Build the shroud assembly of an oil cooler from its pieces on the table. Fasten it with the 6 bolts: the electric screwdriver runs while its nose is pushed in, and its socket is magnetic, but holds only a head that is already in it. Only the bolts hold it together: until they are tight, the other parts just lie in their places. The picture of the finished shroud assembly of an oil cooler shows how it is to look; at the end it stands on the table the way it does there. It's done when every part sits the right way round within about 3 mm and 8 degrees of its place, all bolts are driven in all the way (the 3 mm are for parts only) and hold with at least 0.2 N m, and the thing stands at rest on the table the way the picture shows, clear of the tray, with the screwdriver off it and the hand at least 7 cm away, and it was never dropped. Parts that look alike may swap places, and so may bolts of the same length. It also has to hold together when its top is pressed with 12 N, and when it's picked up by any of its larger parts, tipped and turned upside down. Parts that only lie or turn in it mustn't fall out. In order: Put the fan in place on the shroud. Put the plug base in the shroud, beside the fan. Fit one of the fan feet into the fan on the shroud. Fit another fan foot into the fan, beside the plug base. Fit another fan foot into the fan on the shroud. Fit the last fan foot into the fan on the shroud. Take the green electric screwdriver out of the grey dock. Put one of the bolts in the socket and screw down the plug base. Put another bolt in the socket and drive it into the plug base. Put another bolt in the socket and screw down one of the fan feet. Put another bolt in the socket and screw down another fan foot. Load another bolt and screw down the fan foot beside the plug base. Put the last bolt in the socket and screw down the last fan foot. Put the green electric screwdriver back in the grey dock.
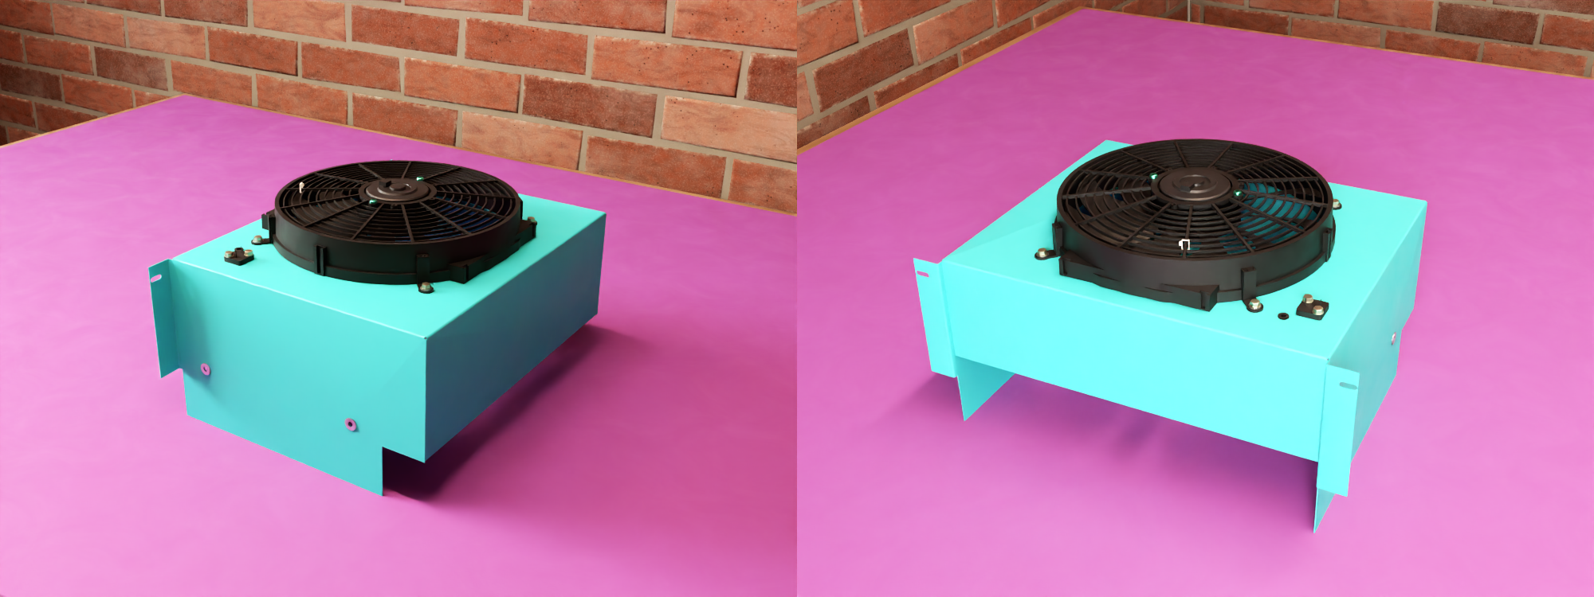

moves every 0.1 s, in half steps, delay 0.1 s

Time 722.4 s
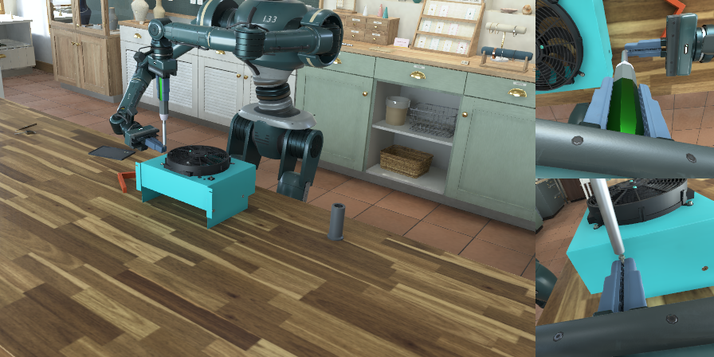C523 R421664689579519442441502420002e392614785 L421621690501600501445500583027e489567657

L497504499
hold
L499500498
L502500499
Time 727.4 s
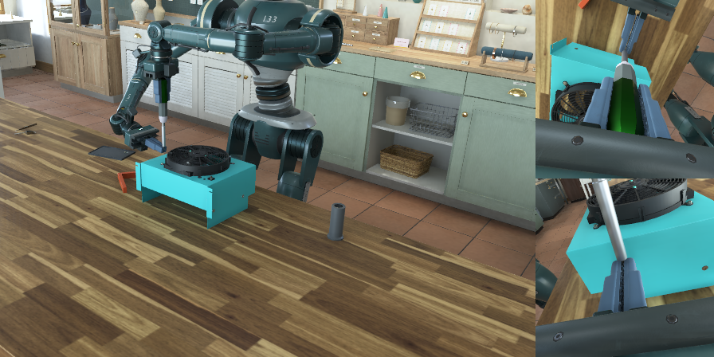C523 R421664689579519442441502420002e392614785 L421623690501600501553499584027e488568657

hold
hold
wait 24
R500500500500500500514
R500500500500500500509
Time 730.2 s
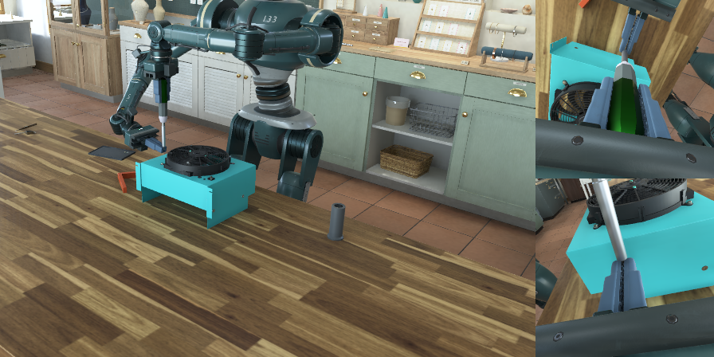C523 R421664689579519442441502420002e392614785 L421623690501600501553499585027e488568657

L500498500
hold
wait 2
L500496500
R499498503 L500494500
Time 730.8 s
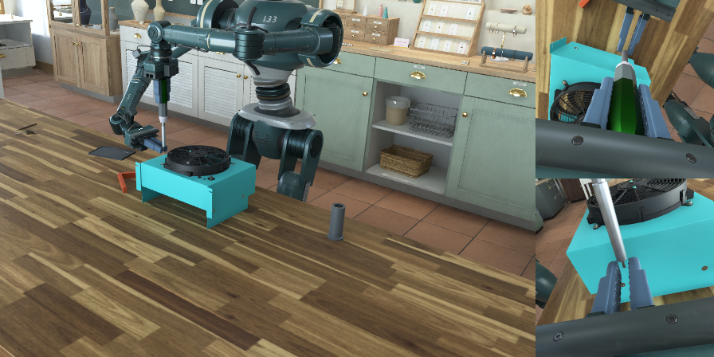C523 R421664689579519442441502420011e392614785 L421623690501600501553499585027e488568657

R495496504 L500490500
R491496509 L502486499
R481496516 L502478499
R469494524 L502466499500498500500
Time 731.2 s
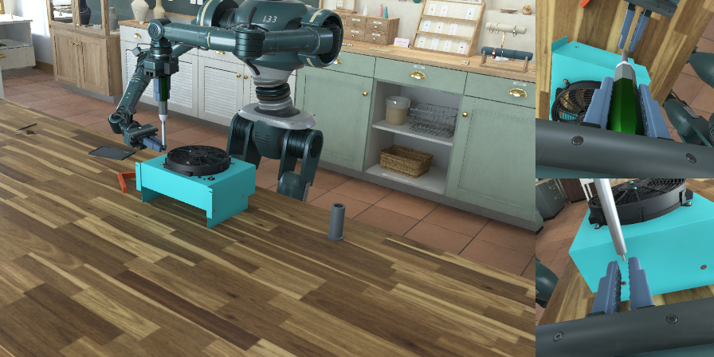C523 R420663691579519442441502420011e392613786 L421621690501600501553499585027e489568657

R459498540515504499500 L505452493499494498500
R452506561542510500500 L513440480499488498500
R454512574562516499500 L524438462500478500500
R458516578571522499500 L536448442501470502500
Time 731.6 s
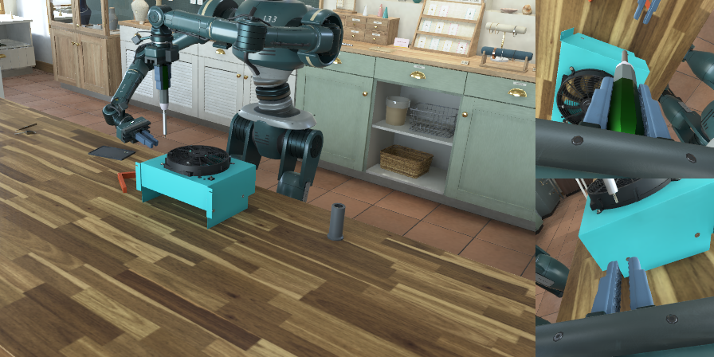C523 R410664701576531443436519425011e389607792 L423610687501600500547499588027e490562656

R462522577574528502500 L545464429500464500500
R463522574574534502500 L550480424500460500500e558484454
R461522575571540503503 L550492424500458500500
R460522577568544507500 L550496424499458498500
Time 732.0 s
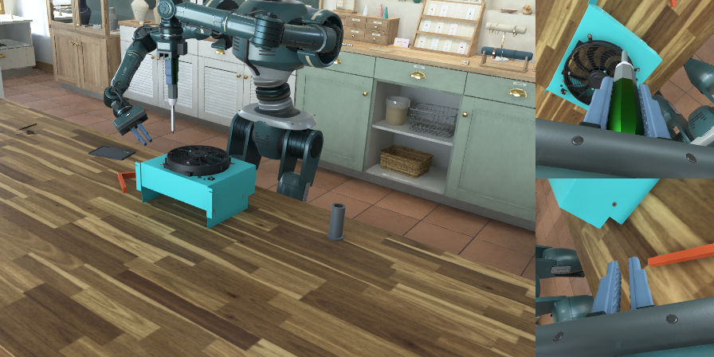C523 R401668719563561453423551462011e386592802 L433603671500600501520499598027e501558646

R461520579566548508500 L550498424499458498500
R462520581563554510496 L549500423500458500500
R461518579558558514500 L546500422500458500500
R458516578553560518500 L548498421500458500500
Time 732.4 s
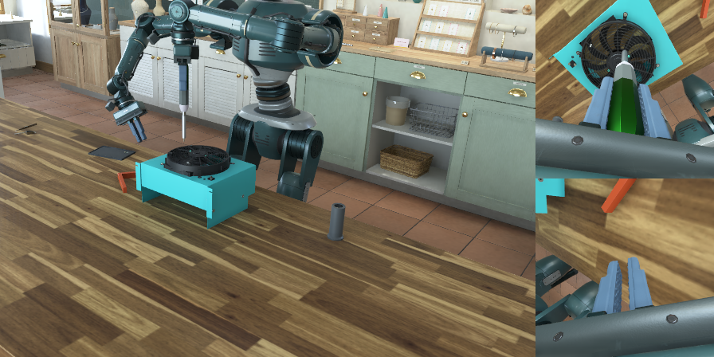C523 R393673737542585468415550520009e387581811 L444603654500600501487499599027e515558638

R455516577550562520500 L548500421500458500500
R457518581545564523500 L547508424500458500500
R459520580540566527500 L543522432499462498500
R460524577535564530500 L533538444499470498500
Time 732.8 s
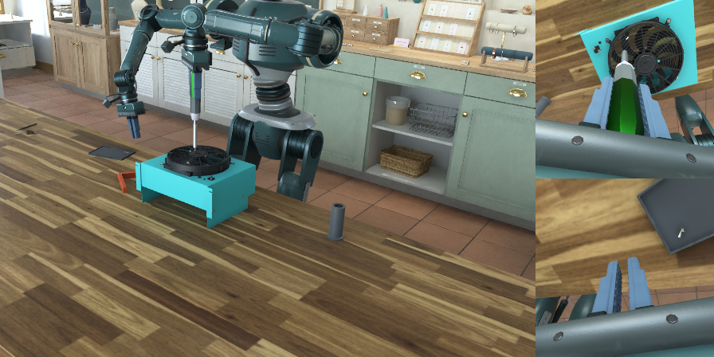C523 R383676755516598487432521570009e390574816 L454605637500600501456499590027e527559633

R467530561525550523500 L522546463500480500500
R482538531512528512500 L509542482500490500500
R494532510504510505500 L503526496
R499516503 L500510500
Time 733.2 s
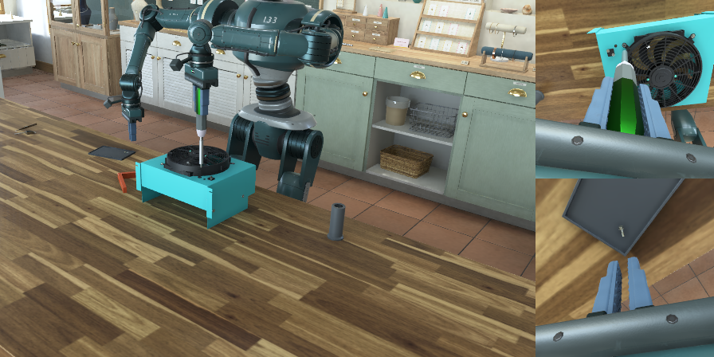C523 R378683765500600499455501589009e390574817 L458614630501600501445500584027e533564631

hold
hold
hold
hold
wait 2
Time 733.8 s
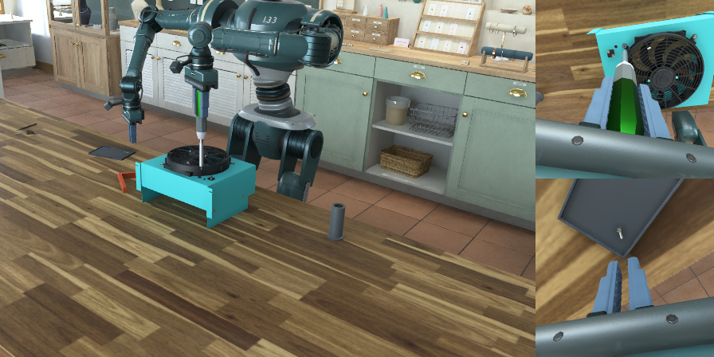C523 R378684765500600500455500589009e390575816 L458615630501600501445500584027e533565631

hold
hold
hold
hold
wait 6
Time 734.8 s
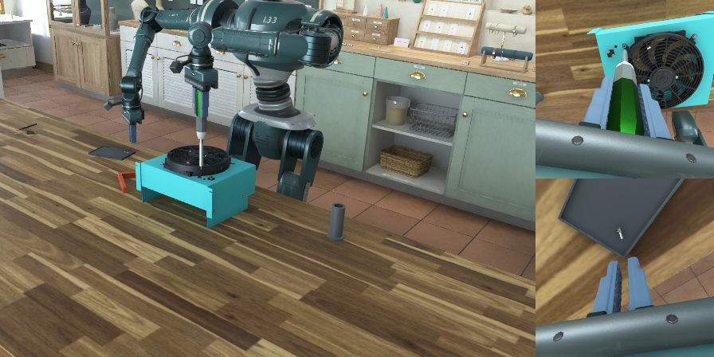C523 R378684765500600500455500589009e390575816 L458615630501600501445500584027e533565631

hold
hold
hold
hold
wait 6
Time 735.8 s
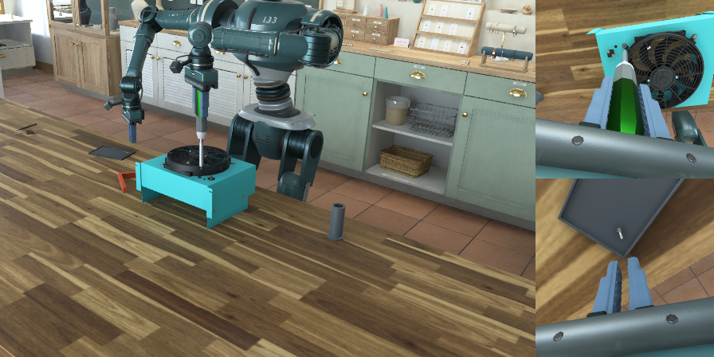C523 R378684765500600500455500589009e390575816 L458615630501600501445500584027e533565631

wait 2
L497500499
L496504495
L496506495
L497506495
L498508496
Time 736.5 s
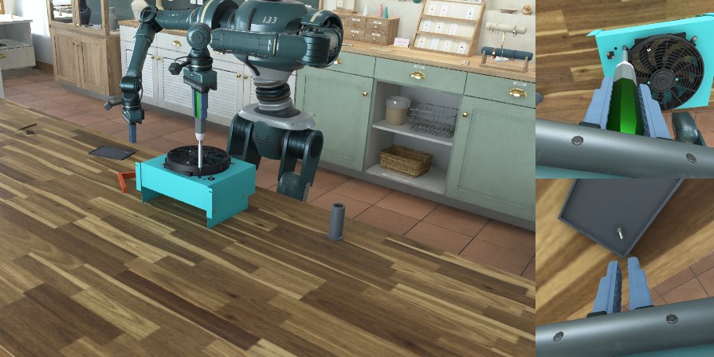C523 R378684765500600500455500589009e390575816 L457616629501600501445500584027e532565631

L499510498
L499510498
L499508498
L500506500
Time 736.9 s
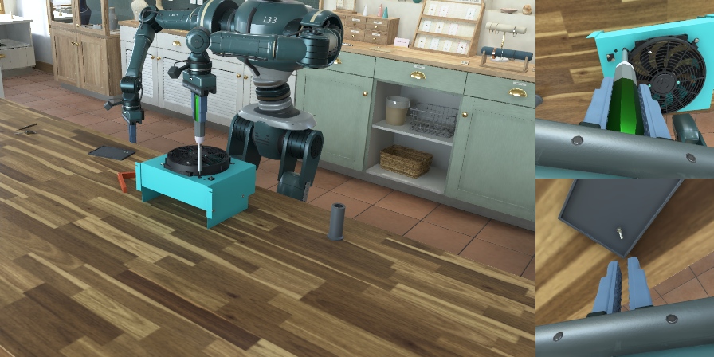C523 R378684765500600500455500589009e390575816 L457618629501600501445500584027e532566631

L500504500
L500504500
hold
L501502502
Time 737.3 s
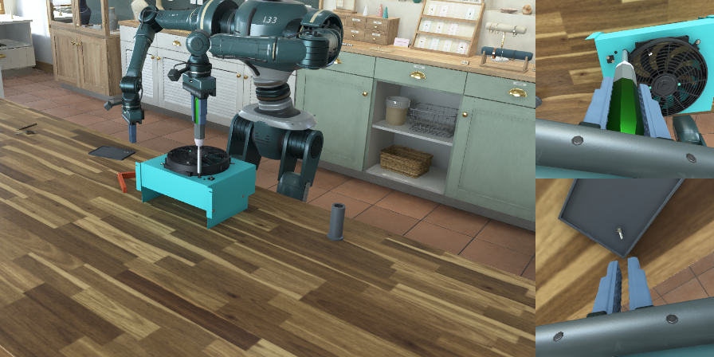C523 R378684765500600500455500589009e390575816 L457620629501600501445500584027e532567631

L503502501
L502502499
L500504500
hold
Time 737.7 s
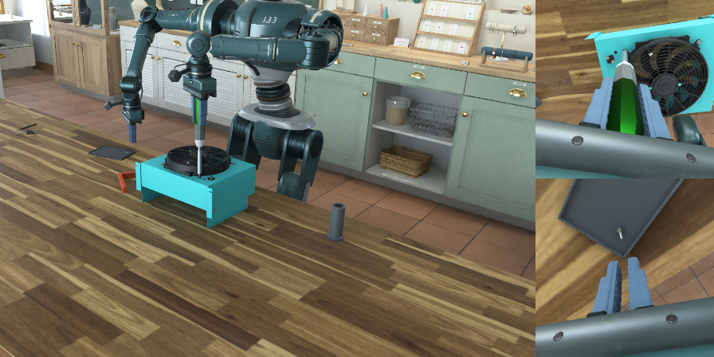C523 R378684765500600500455500589009e390575816 L457620629500600501445500584027e532567631

L500498500
hold
hold
hold
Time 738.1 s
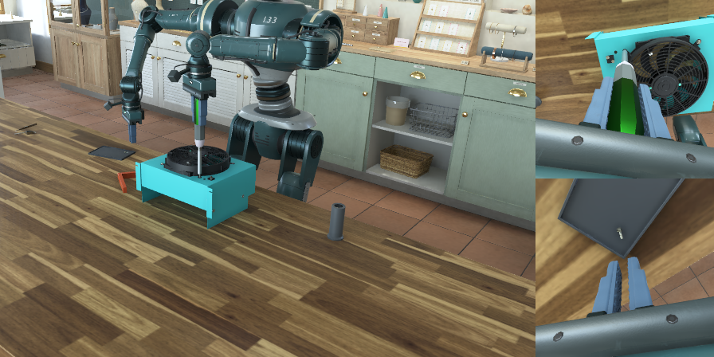C523 R378684765500600500455500589009e390575816 L457620629501600501445500584027e532567631

hold
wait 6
L503500501
hold
L501502502
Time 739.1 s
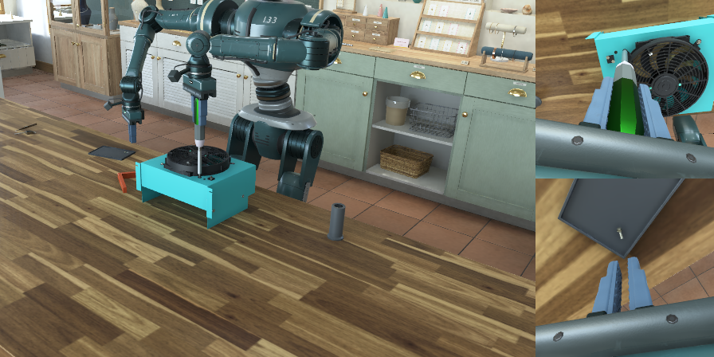C523 R378684765500600500455500589009e390575816 L457620629501600501445500584027e532567631

L496502502
L496502500
L500500496
L504500498
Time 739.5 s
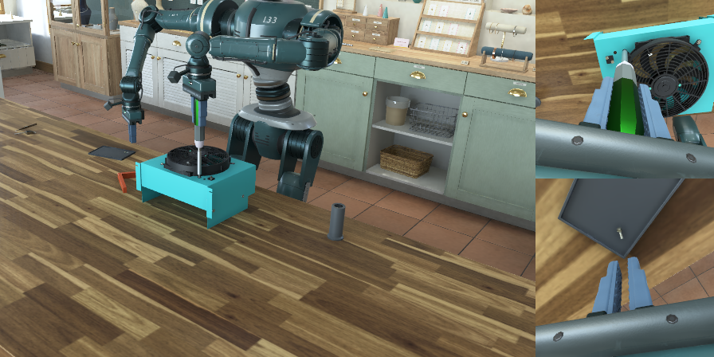C523 R378684765500600500455500589009e390575816 L457621629501600501445500584027e532568631

L504502503
L499502503
L496500500
L499500498
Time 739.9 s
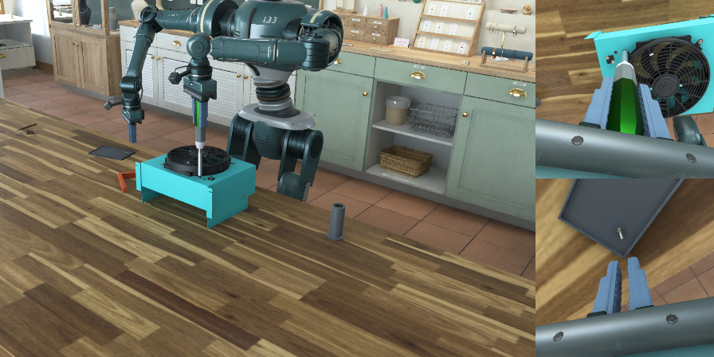C523 R378684765500600500455500589009e390575816 L457622629501600501445500584027e532568631

L504502498
L504502500
L500502504
L499502503
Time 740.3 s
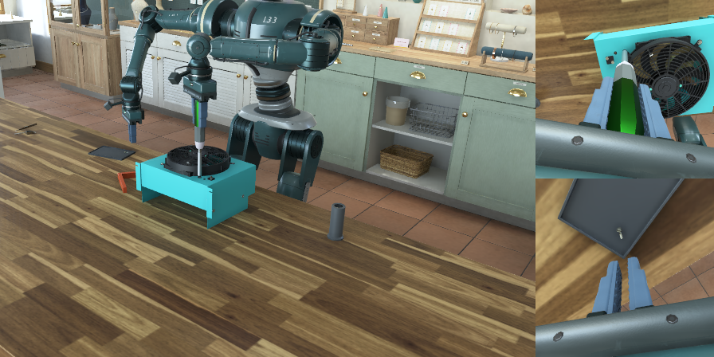C523 R378684765500600500455500589009e390575816 L457622629500600501445499584027e533568631

L500502500
hold
L502500499
hold
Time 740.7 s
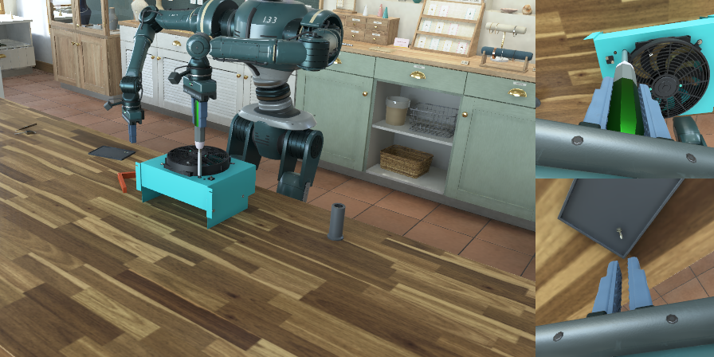C523 R378684765500600500455500589009e390575816 L457622629500600501445500584027e533568631

hold
hold
hold
Le498526501
Re500500500
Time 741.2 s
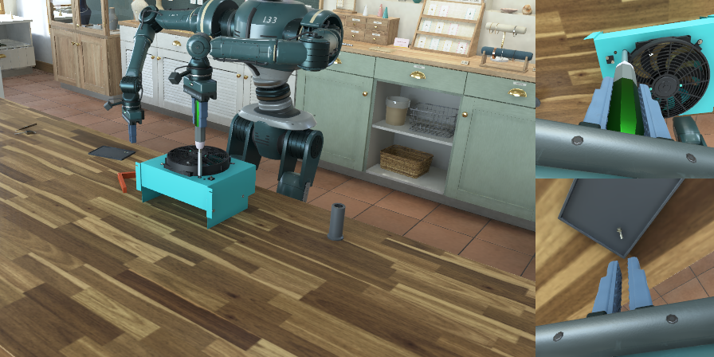C523 R378684765500600500455500589009e390575816 L457622629501600501445500584027e533568631

Le500508500
hold
hold
L500500500
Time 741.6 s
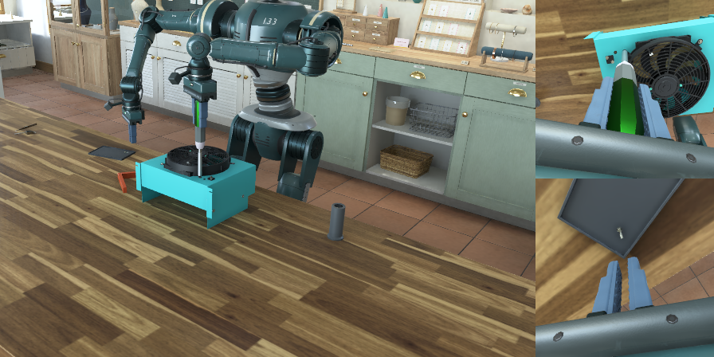C523 R378684765500600500455500589009e390576817 L457622629501600501445500584027e532571631

L500504500
L498506501
L498508501
L500510500
L500512500
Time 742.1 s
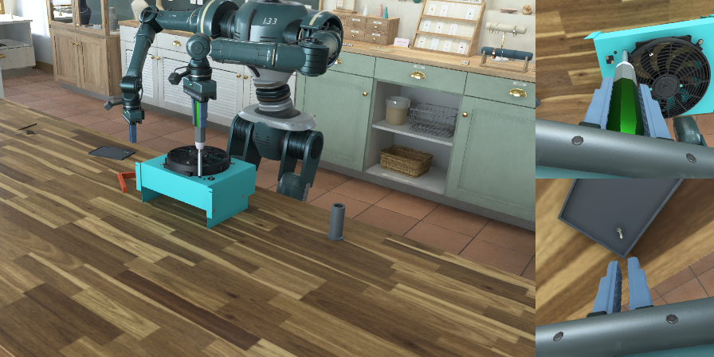C523 R378684765500600500455500589009e390576817 L457622629501600501445500584027e532571631

L500514500
hold
hold
hold
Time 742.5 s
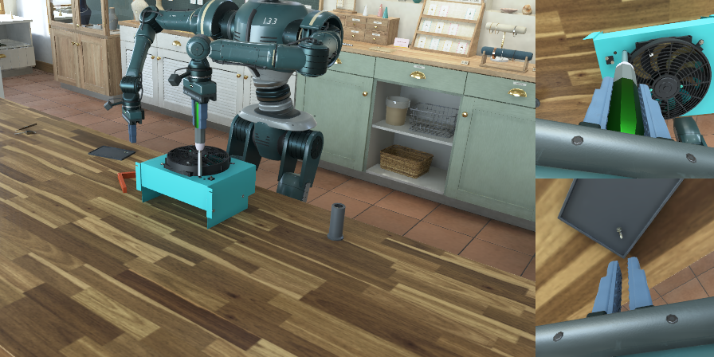C523 R378684766500600500455500589009e390576817 L457623629501600501445500584027e532572631

hold
L499512498
hold
hold
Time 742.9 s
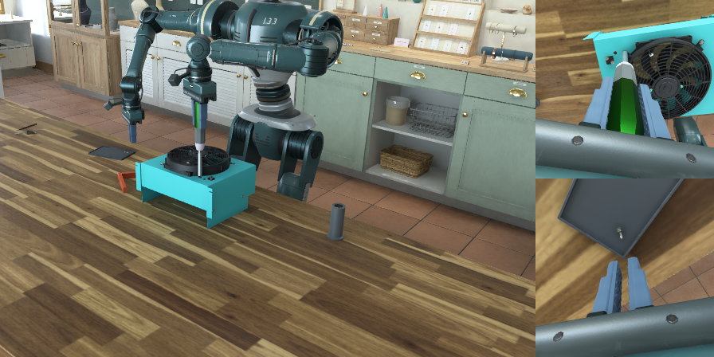C523 R378684766500600500455500589009e390576817 L457623629501600501445500584027e532572631

hold
L500512500
hold
hold
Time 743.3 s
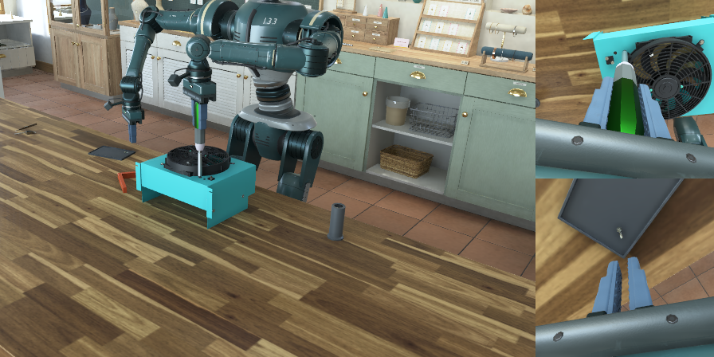C523 R378684766500600500455500589009e390576817 L457623629501600501445500584027e532572631

hold
hold
L500512500
hold
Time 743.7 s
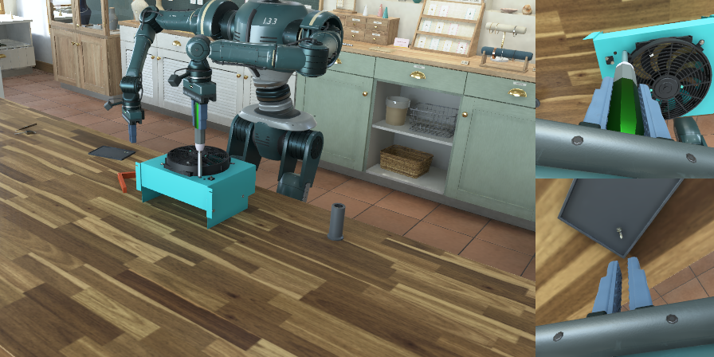C523 R378684766500600500455500589009e390576817 L457623629501600501445500584027e532572631

hold
L499512498
hold
L500512500
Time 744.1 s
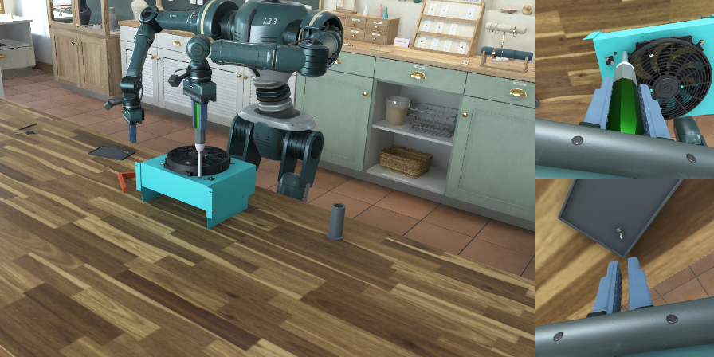C523 R378684766500600500455500589009e390576817 L457624629501600501445500584027e532572631

hold
hold
hold
L499514498
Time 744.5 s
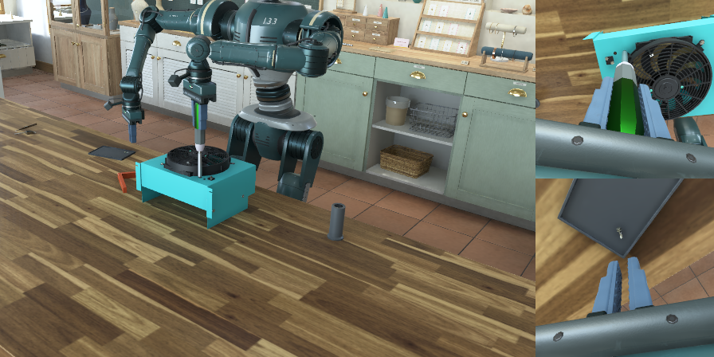C523 R378684766500600500455500589009e390576817 L457624629501600500445500584027e532572631

hold
L500512500
hold
hold
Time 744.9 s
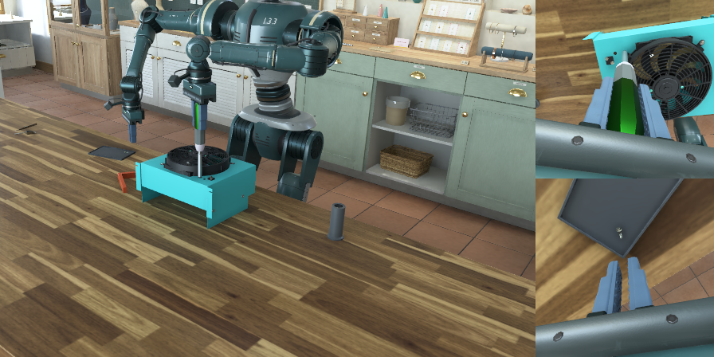C523 R378684766500600500455500589009e390576817 L457624629501600501445500584027e532572631

hold
L500512500
hold
hold
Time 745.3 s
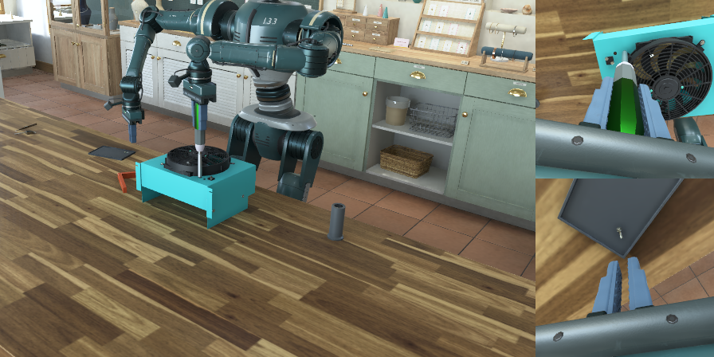C523 R378684766500600500455500589009e390576817 L457624629501600500445500584027e532572631

L499512498
hold
L500514500
L500512500
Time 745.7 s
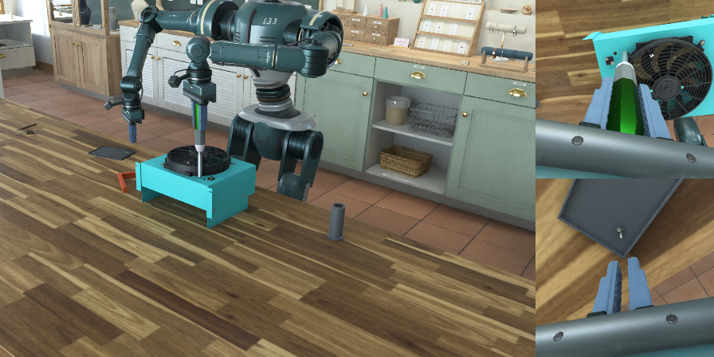C523 R378684766500600500455500589009e390576817 L457624629501600501445500584027e532572631

hold
hold
hold
hold
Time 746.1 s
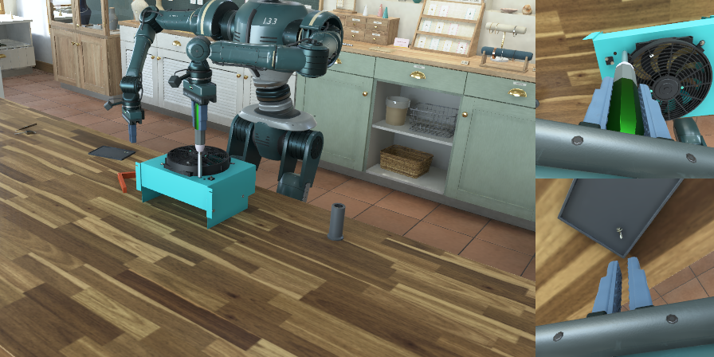C523 R378684766500600500455500589009e390576817 L457624629501600501445500584027e532572631

L500514500
hold
hold
hold
hold
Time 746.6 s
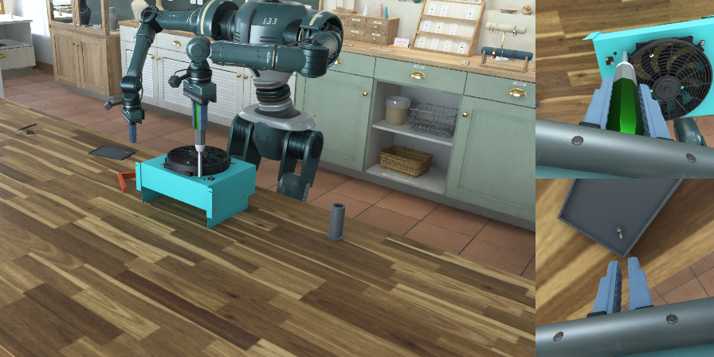C523 R378684766500600500455500589009e390576817 L457624629501600500445500584027e532572631

hold
hold
Le499546503
hold
L499508498
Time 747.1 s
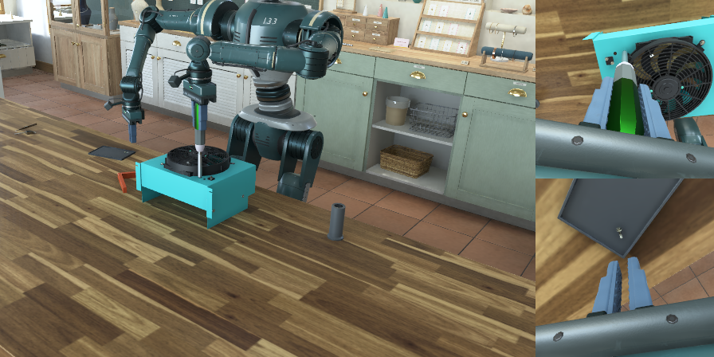C523 R378684766500600500455500589009e390576817 L457624629501600500445500584027e532576631

L499494498
L498476501
L498462501
L498448501
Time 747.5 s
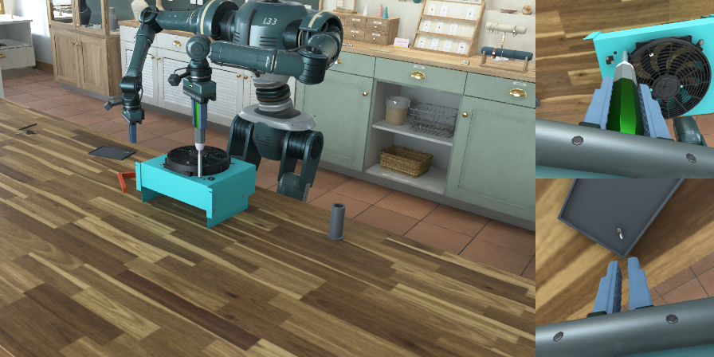C523 R378684765500600500455500589009e390576817 L457622629501600501445500584027e532576631

L500452500
L500464500
L500480500
hold
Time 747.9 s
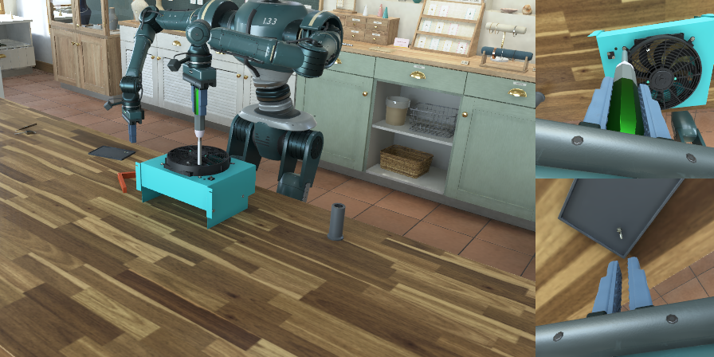C523 R378684765500600500455500589009e390576817 L457613629501600501445500584027e531572631

hold
hold
L500498500
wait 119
R496502497
R485510492
R476518487500500500505
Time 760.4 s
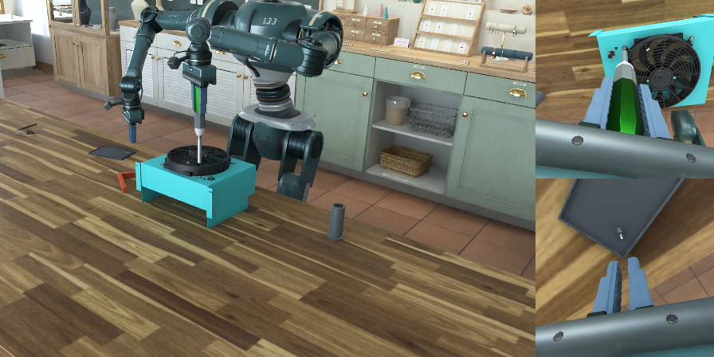C523 R378684765500600500455500589009e390576816 L457612629501600501445500584027e531572631

R476528487
R481534489500500500497
R491534495
R497530499
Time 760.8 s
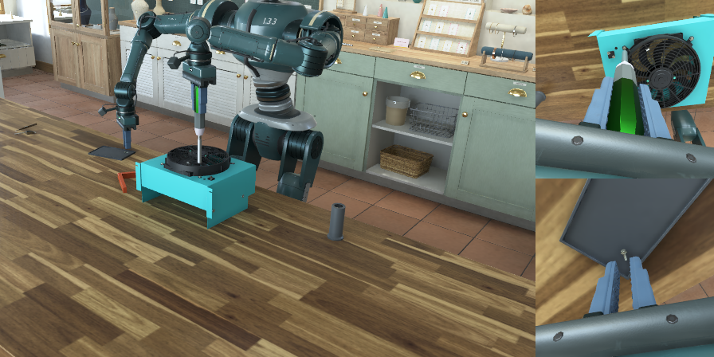C523 R373690763500600500455500589011e388581813 L457612629501600501445500584027e531572631

R500516500
hold
hold
hold
R500500500500500500497
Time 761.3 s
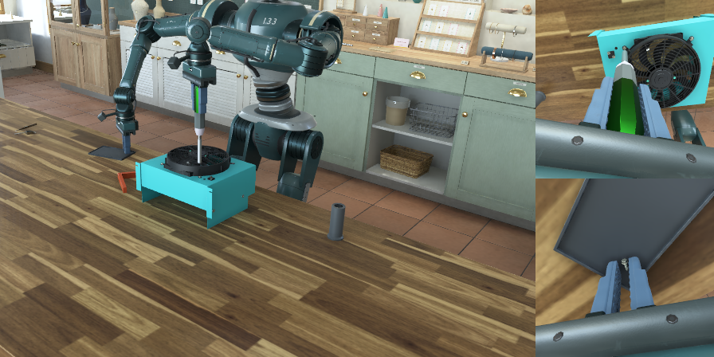C523 R373694762500600500455500589011e388584811 L457612629501600501445500584027e531572631

hold
R500500500500500500497
hold
hold
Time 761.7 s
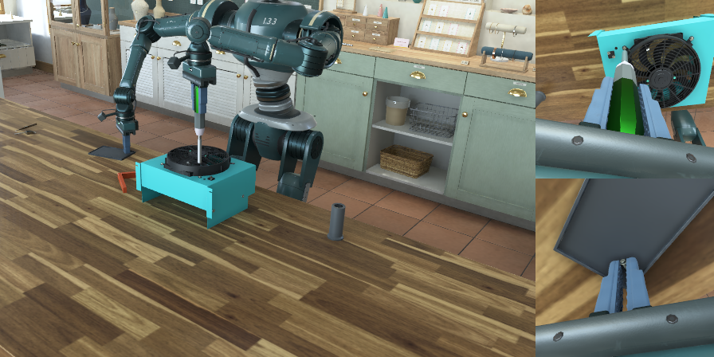C523 R373694762500600500455500589006e388584811 L457612629501600501445500584027e531572631

R500500500500500500506
hold
hold
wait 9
R496500500
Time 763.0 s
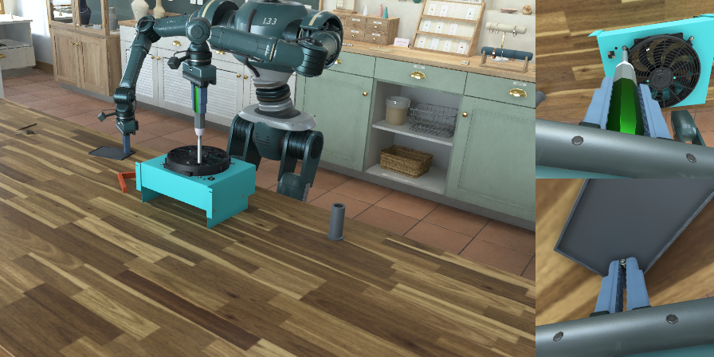C523 R373694762500600500455500589006e388584811 L457612629501600501445500584027e531572631

R491500495500500500514
R493500495500500500506
hold
R500500500
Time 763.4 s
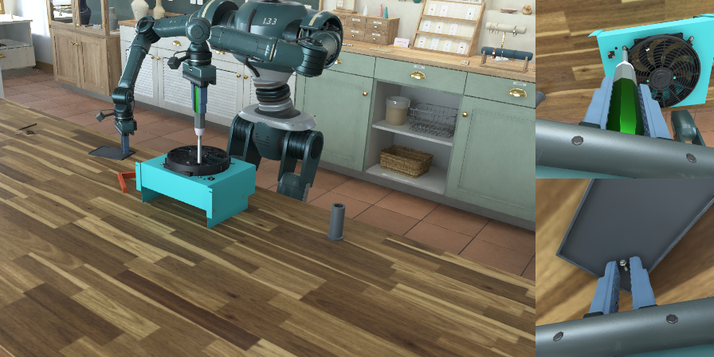C523 R371694762500600500455500589012e388584810 L457612629501600501445500584027e531572631

hold
R501490502
R504474503
R512466507
R521466512500500500497
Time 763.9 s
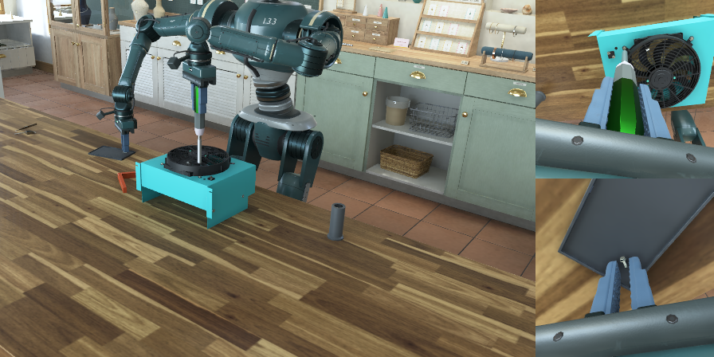C523 R372691762500600500455500589012e388583812 L457612629501600501445500584027e531572631

R522470514
R521476512
R513486509
hold
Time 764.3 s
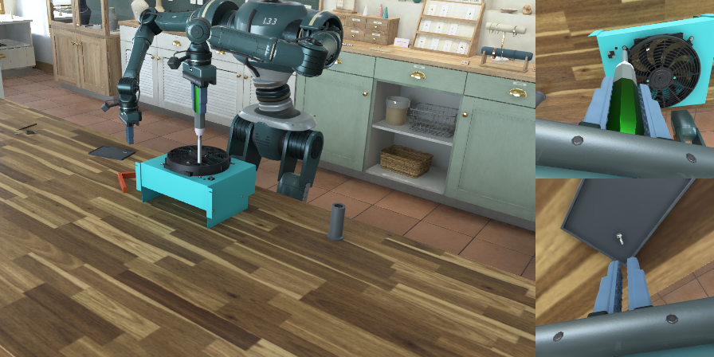C523 R376684764500600500455500589008e390577816 L457612629501600501445500584027e531572631

hold
R500500500
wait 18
R497504499500498500500
R490514494500492500500
